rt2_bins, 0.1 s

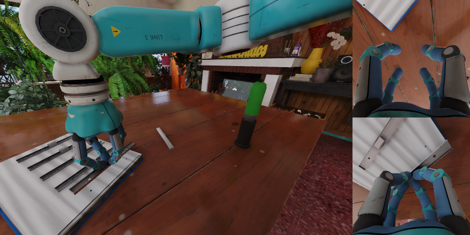R 391 -13 65, 0 0 -100, -80 -61 0, 3, tips 0 -8 122, 13 0 121, 0 8 122, -15 0 121. L 500 300 119, 0 0 -100, -80 -60 0, 48, tips 0 30 123, 31 0 123, 0 -31 123, -31 0 123. Base. Head -29 25. Camera 158 -45 247, 79 -44 -42, -49 -87 0

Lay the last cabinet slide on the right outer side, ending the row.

0 130 130 122 128 128 128 255 128 128 128 128 128 128 128 128 128 128 128 128 128 128 128 128 128 128 159 128 128 128 128 128 128 128 128 128 128 128 128 128 128 128 128 128
